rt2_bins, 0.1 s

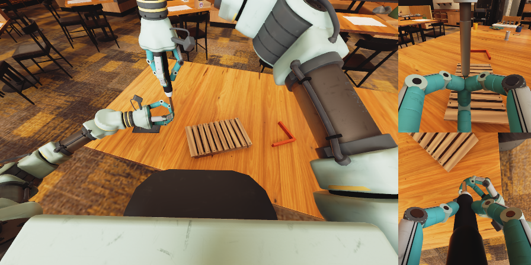R 473 113 361, 1 3 -100, -50 86 2, 22, tips 0 -18 146, 17 10 146, -19 10 147. L 474 113 206, 30 -95 -10, -81 -31 50, 0, tips 0 7 132, 7 -4 133, -7 -4 133. Base. Camera 99 4 596, 58 1 -81, 2 -100 0

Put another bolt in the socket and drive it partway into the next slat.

0 128 128 128 128 128 128 241 128 128 128 128 128 128 128 128 128 128 127 129 128 128 128 254 128 128 128 128 128 128 128 128 128 128 128 128
